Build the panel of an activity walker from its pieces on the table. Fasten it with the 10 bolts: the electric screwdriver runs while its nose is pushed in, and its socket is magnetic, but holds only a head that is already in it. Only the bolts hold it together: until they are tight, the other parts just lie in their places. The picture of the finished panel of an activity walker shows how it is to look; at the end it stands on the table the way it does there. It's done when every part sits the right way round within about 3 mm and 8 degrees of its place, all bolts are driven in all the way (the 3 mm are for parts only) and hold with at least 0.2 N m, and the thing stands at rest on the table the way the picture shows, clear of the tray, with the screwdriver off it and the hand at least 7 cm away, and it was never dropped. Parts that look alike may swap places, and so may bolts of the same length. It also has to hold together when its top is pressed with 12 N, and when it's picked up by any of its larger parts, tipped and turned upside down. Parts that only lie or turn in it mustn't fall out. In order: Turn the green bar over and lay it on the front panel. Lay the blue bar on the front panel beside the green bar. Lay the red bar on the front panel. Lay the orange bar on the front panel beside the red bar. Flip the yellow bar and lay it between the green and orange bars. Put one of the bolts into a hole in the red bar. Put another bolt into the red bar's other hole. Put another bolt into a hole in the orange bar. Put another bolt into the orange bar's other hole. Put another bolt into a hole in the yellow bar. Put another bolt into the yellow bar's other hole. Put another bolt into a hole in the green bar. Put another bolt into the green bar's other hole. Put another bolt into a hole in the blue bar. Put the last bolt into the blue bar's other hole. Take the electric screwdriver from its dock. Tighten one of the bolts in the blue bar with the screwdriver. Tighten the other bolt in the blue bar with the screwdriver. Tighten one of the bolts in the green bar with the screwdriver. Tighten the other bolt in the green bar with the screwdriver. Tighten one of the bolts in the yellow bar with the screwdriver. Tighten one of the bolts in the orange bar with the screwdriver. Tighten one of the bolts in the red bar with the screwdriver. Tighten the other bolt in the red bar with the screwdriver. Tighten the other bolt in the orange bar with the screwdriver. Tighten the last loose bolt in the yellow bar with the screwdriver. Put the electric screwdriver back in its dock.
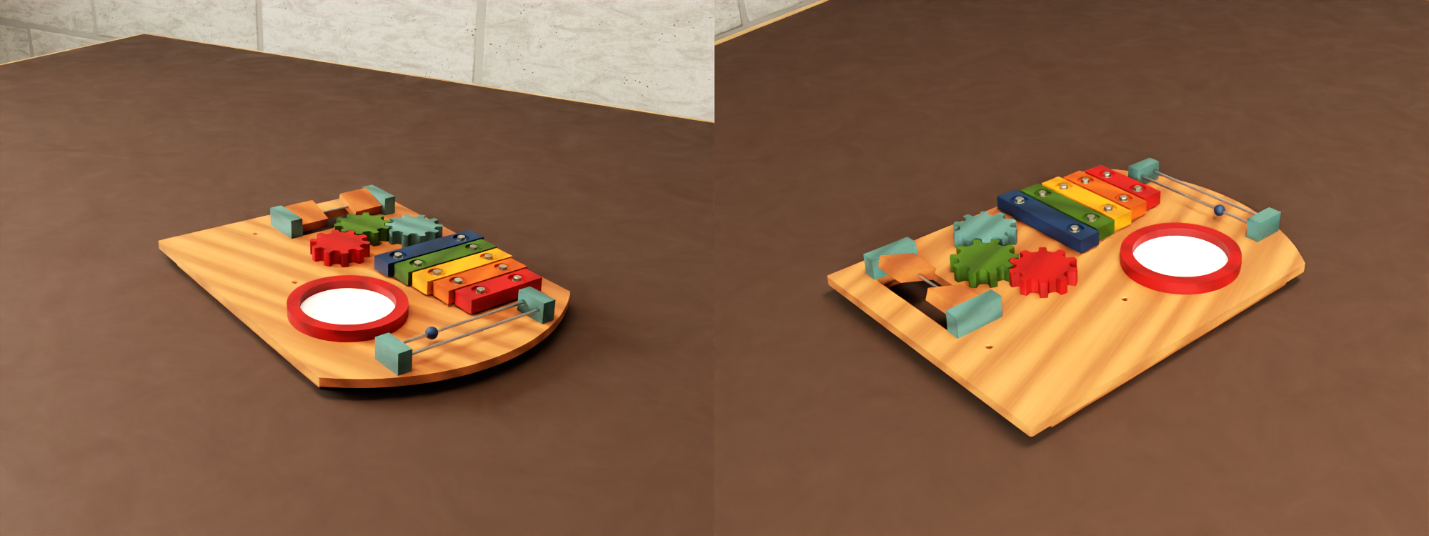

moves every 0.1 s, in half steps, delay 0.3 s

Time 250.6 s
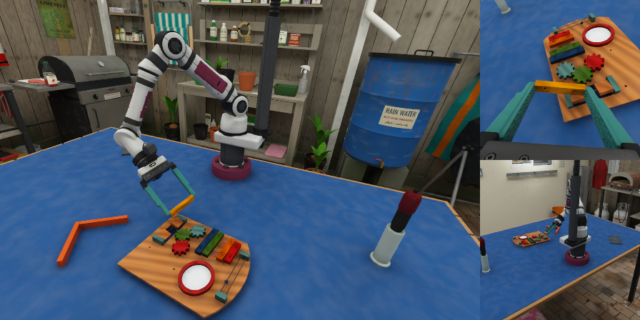C527 R467604370568565467437530429076

R541502474530466542500
R539504473527470547500
R536504471521474552500
R536504469518478556500
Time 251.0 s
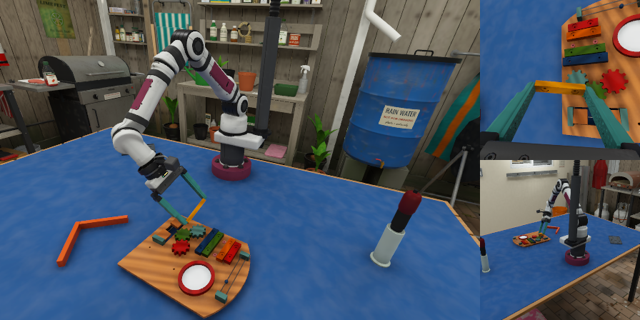C527 R477603365554584508453538420076

R536504465510480559500
R533504461504482560500
R533506461498486559500
R533508461492488558500
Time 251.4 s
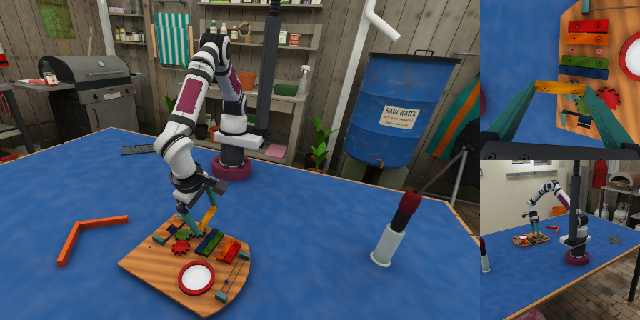C527 R485604358514594530454533417076

R528514466488490548500
R521520473489492536500
R512522484493494521500
R505524493495496511500
